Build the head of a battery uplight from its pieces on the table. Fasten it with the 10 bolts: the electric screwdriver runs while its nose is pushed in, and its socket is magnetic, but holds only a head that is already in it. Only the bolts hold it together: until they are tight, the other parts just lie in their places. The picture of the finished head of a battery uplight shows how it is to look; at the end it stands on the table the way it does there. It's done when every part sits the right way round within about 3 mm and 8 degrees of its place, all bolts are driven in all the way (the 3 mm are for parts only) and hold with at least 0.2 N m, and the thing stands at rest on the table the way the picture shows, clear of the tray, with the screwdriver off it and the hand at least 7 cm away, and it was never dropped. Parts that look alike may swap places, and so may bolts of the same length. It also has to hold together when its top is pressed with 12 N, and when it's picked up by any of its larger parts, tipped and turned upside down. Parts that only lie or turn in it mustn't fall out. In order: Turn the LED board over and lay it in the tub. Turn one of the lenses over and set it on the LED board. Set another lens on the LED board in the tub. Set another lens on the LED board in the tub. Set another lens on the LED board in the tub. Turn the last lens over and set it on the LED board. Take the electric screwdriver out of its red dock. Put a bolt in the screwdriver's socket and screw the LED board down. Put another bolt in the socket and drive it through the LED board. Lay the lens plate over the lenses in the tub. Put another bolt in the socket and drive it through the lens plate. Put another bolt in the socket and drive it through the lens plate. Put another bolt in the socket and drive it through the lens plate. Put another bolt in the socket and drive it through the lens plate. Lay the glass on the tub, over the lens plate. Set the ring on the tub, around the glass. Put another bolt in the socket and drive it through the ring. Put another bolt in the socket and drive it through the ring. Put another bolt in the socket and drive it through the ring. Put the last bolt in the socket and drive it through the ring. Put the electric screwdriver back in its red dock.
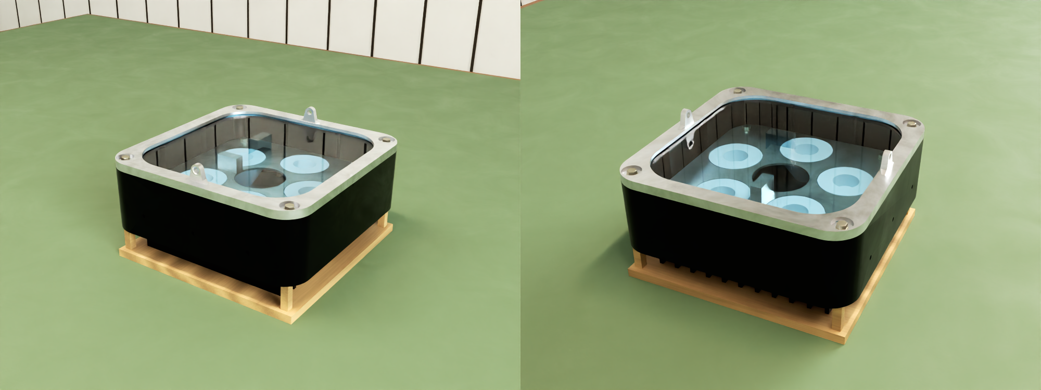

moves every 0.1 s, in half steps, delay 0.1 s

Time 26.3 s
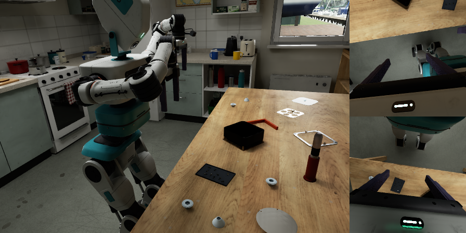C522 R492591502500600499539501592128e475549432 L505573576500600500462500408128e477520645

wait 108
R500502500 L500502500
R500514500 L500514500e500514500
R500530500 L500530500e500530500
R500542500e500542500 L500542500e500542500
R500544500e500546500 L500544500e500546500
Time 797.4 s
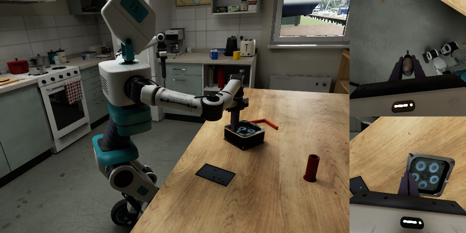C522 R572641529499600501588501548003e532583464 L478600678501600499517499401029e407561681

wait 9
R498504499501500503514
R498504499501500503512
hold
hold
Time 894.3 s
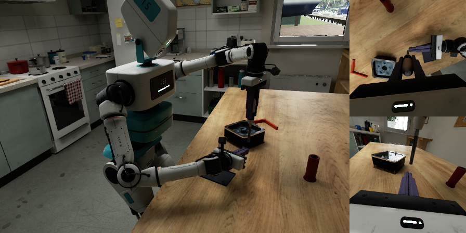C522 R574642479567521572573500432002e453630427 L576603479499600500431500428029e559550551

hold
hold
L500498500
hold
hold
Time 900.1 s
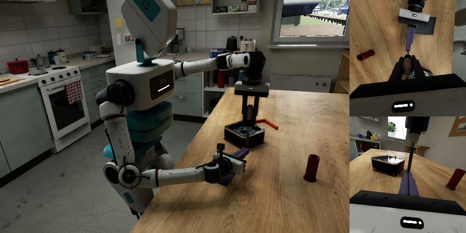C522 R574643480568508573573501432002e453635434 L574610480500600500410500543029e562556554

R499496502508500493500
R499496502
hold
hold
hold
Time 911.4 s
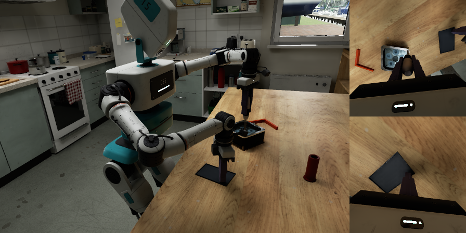C522 R542658450500600501511501401000e476598414 L581612513499600499431499428029e566556587

R506504506 L498508499
R511506508 L500510500
R515506510
R517506514
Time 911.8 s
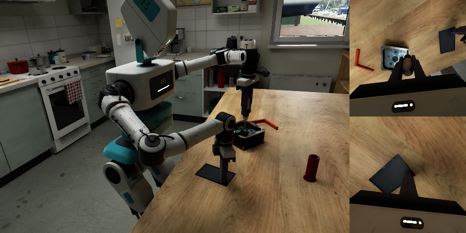C522 R544659451501600501511501401000e478598416 L581612513500600500431500428029e566556587

R517504514 L501508498
R516504513
R513504509
R506502506 L502508501
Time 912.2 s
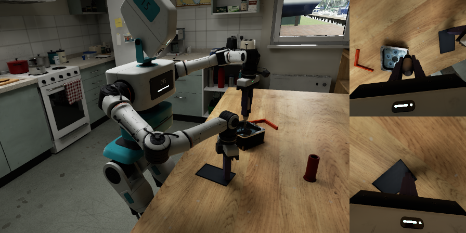C522 R547659454500600501511501401000e482598419 L581613513499600499431499428029e566556587

R499498502500500500514 L501508503
R492494498500500500508
R486486497
R480482494 L502508501
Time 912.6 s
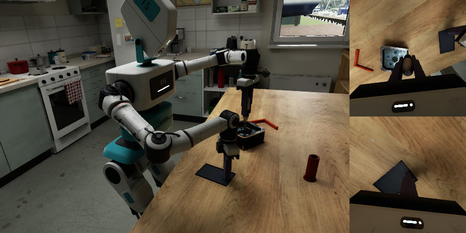C522 R546658454500600501511501401000e481597418 L581613513499600499431499428029e566556587

R479484493
R480490494
R486492497
R492496498
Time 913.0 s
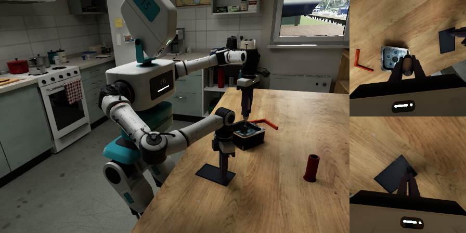C522 R542654453501600501511501401006e478596415 L581613513499600499431499428029e566556587

hold
hold
L500506500
R500500500
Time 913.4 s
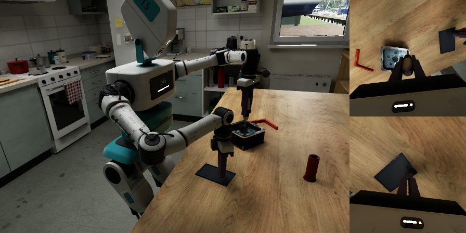C522 R541654453500600501511501401006e477596415 L581613513499600499431499428029e566556587

hold
hold
hold
hold
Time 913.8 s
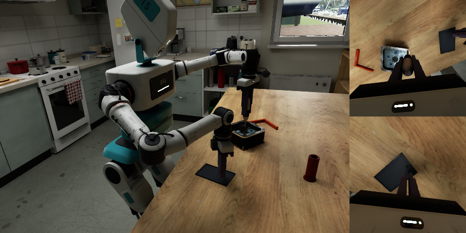C522 R541654453500600501511501401006e477596415 L581613513499600499431499428029e566556587

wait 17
R502504501500502500500
R505508503 L500508500
R510514507500504500500
R513520509499506502500
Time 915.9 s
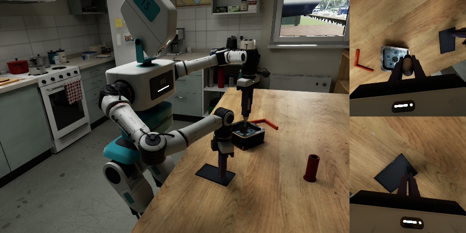C522 R542656454500600501509501400006e478597416 L581613513500600499431499428029e566556587

R512522507499506502500
R507520504
R504514502
R503510499 L499508502
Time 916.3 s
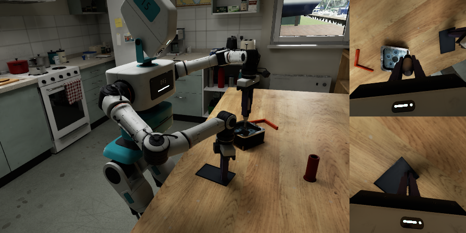C522 R544660455499600501506501400006e480599418 L581613513500600500431499428029e566556587

L498508504
R500502500
hold
L500508500
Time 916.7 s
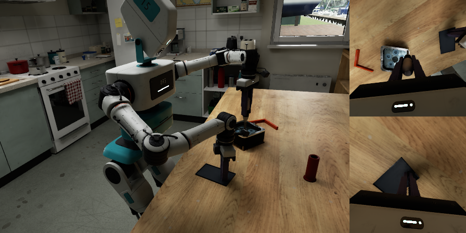C522 R544660455500600501506501400006e480599418 L581613514500600499431499428029e566556588

hold
hold
hold
hold
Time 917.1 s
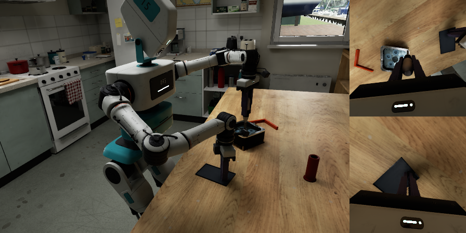C522 R544660455500600501506501400006e480599418 L581613513500600499431499428029e566557587

hold
hold
hold
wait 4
L499510502
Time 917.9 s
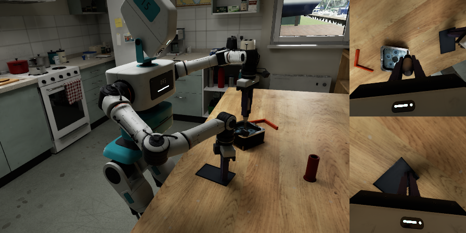C522 R544660455500600501506501400006e480599418 L581613513500600499431499428029e566557587

hold
hold
L500510500
L501510503
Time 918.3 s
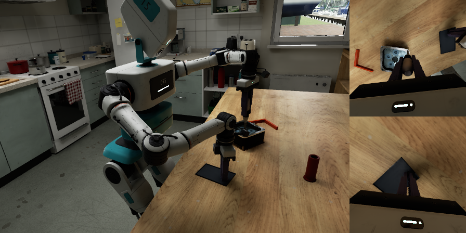C522 R544660455500600501506501400006e480599418 L581614513500600499431499428029e566557587

hold
L499508502
hold
L500510500
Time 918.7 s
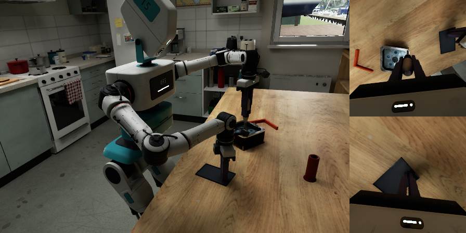C522 R544660455500600501506501400006e480599418 L581614513500600499431499428029e566557588

hold
hold
hold
hold
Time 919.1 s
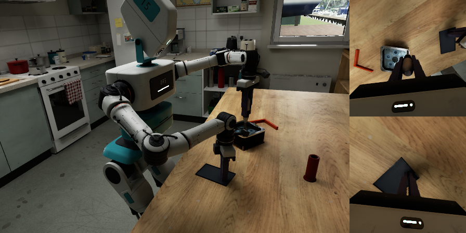C522 R544660455500600501506501400006e480599418 L581614513500600499431499428029e567557587

hold
hold
hold
hold
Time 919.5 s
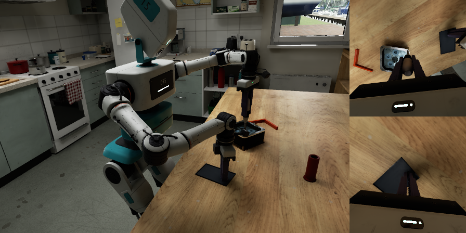C522 R544660455500600501506501400006e480599418 L581614513500600499431499427029e567557587

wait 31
R500502500500500500494
hold
L500506500
R500500500 L500502500
R500494500 L500498500
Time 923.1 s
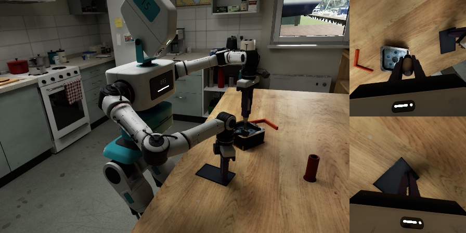C522 R544660455500600501506501400002e480599418 L581614513500600499431499428029e567557587

R504486502503500499500 L500490500
R509478505506496494500 L501482498
R513474509511490488500 L499468490
R520474518518486480500 L495466475
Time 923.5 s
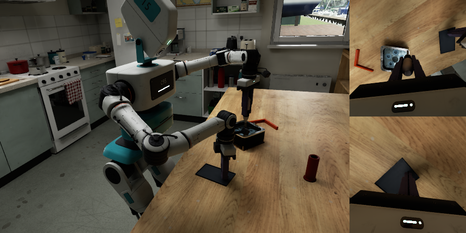C522 R545657456503600504508503400002e478598416 L581611513499600500431499428029e566555586

R530480525524482472500 L494472456
R537484533530476466500 L494476440
R540486535531472460500 L491482432e493482433
R541484533531474455500 L490490431
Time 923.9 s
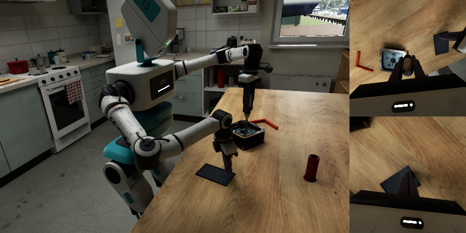C522 R552653462522594524527518405002e470602412 L580605502499600500431499428029e565552573

R542484536530476453500 L491492436
R542482536527476451500 L493492446
R540480535526478448500 L493490453
R540478535526480448500 L493490458
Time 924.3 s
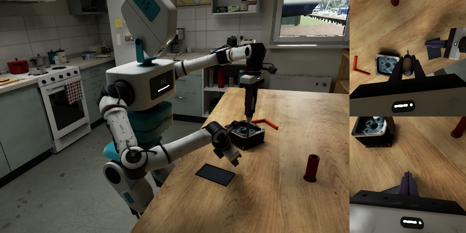C522 R561649469546574549552523418002e459610411 L578604489499600500431499428029e563551561

R540478531524482447500e467556528 L494492460
R538478530522484446500 L496494466
R533482527519488449500 L496498473
R527484521515492456500 L497500480
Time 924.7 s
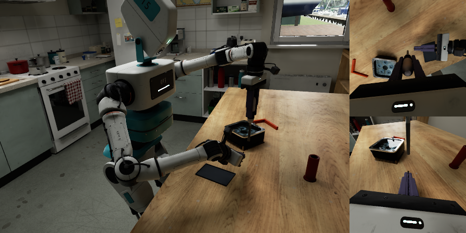C522 R569645476561542567569513429002e454622419 L577602481499600500431499428029e560550553

R520486518509494466500 L498502487
R514488512506496476500 L501502494
R508494507505500487500 L501502498
R501498503
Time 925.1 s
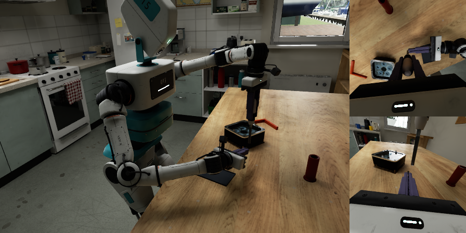C522 R573642479566522572574501432002e454629426 L577603479499600500431499428029e560550551

hold
hold
hold
hold
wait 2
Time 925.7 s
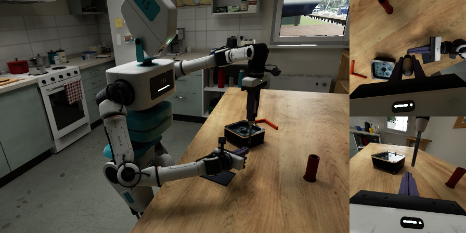C522 R573642479567521572573501432002e453629426 L576603479499600499431499428029e560550551

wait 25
L500500500
L496506503
L493516505
L490520506
L489520508
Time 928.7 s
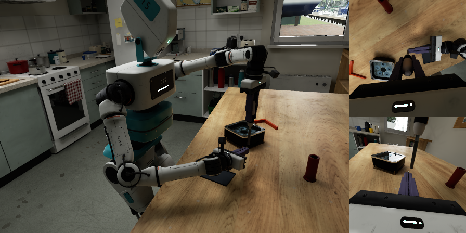C522 R573642479567521572573501432002e453629426 L575606479500600499431499428029e561552553

L493514505
L499506502
L502504501e499494502
L500504500
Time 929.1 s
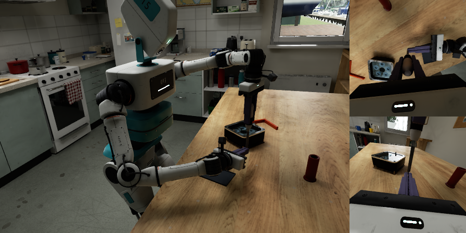C522 R573643479566522572573501432002e453629426 L574608480499600499431499428029e561552554

L499504502500528500500
L499504502500562500500
L500504500500578500500
L500502500500582500500
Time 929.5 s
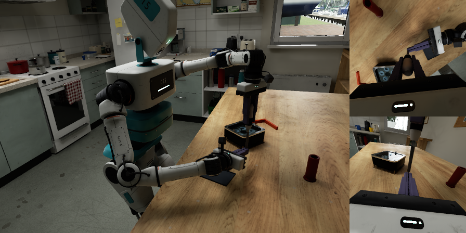C522 R573643479566522571573501432002e453629426 L574609480499600499409499458029e562554554

R500494500501498498500 L500504500501582498500e501502498
L500504500501584498500
R500496500501500498500 L500504500500584500500
L500506500500580500500
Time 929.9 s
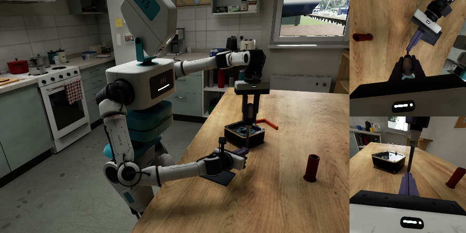C522 R573642479566522572574501432001e454629426 L574609480499600500402499520029e562555553

L500508500500554500500
L500510500500522500500
R501496503505500496500 L501512498
R502496501509500491500 L501514498
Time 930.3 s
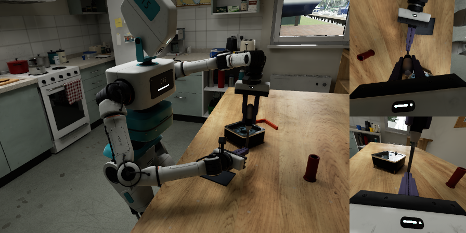C522 R573643479566521572573501432001e453629427 L574610480499600500410499543029e562556553

R501494503513500489500 L500512500
R501492503514500487500
R501492503512498486500 L500504500
R501494503511498488500 L500502500
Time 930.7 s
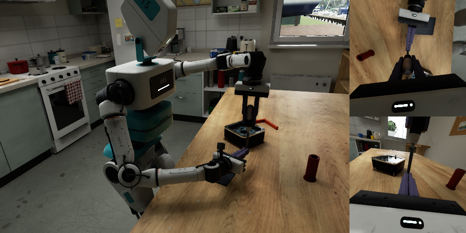C522 R574643479567509573574500432002e453634432 L574610480499600500410499543029e562556553

R501496503509500491500 L500502500
hold
hold
hold
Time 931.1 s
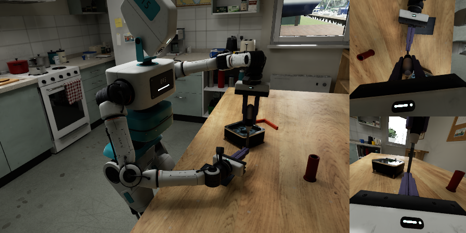C522 R574643480568504574574500432001e453635435 L574610480499600501410499543029e562556553

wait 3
R500498500501500498514
R500496500501500498511
hold
hold
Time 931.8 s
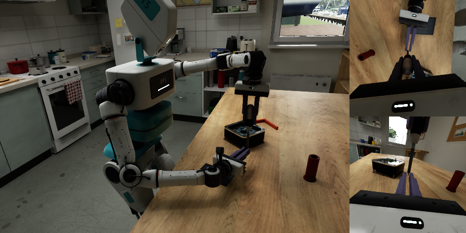C522 R574642480567504574574500432015e453635435 L574610480500600500410500543029e562556553

R500498500500500500500
L499502502
L499498502e498492504
L497492501
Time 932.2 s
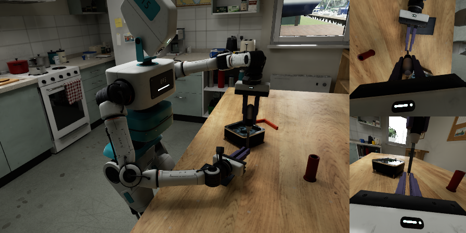C522 R574642480567504574574500432012e453635435 L574609480499600500410499543029e562555554

L497484501500500500500
L500476500
L500470500
L498472499
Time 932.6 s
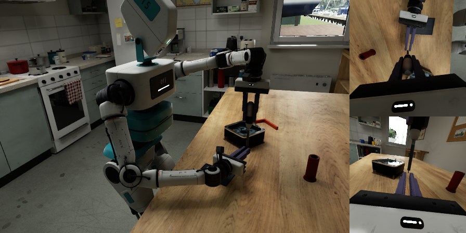C522 R574642480567504574574500432012e453635435 L574605480499600500410499543029e561553553

L500476500
L500480500
L501486498
hold
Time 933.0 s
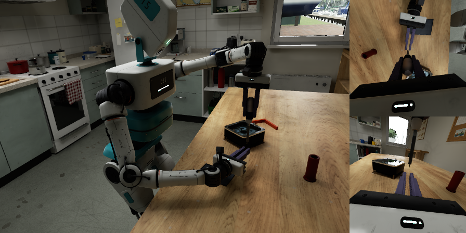C522 R574642480567504574574500432012e453636435 L574601480499600500410499543029e560551552

L500498500
hold
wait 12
R496500495499500502500 L502498505500498500500
R489498487495500504500 L504500518500492500500
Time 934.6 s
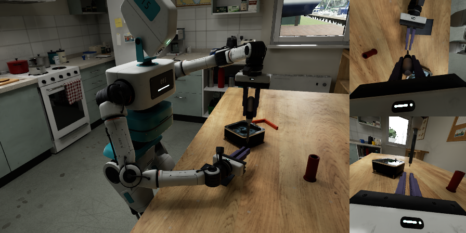C522 R574642480567504574574500432012e453635434 L574601480499600500410499543029e561551553

R478496477491500509500 L508500536500484500500
R467494464483500514500 L514500555500476500500
R454492450479500518500 L520500572500468500500e518500571
R441492436476500523500 L522502585500462500500
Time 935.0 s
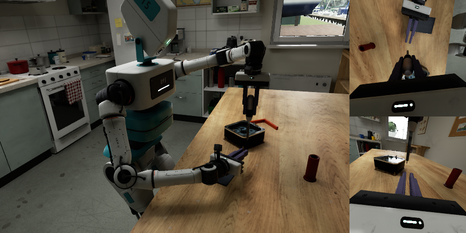C522 R568641473567517572573500432012e446629423 L576601489500600499404500529029e564552565

R432490427471498528500 L522502594501458503500
R432488425470498530500 L522502598501456503500
R432488425471500528500 L524502599502454501500e499502590
R433488425471498528500 L524500599502454501500
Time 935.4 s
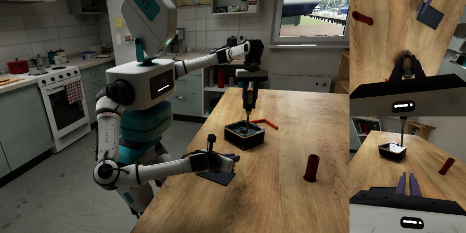C522 R553638457561545566573501432012e436612408 L582602510500600499400500497029e566553585

R432488427471498528500 L527498598502456501500
R431486426471498528500 L526502600502456501500
R428484423469498529500 L525506602500456500500
R429482421469500529500 L524506599500456500500e476508578
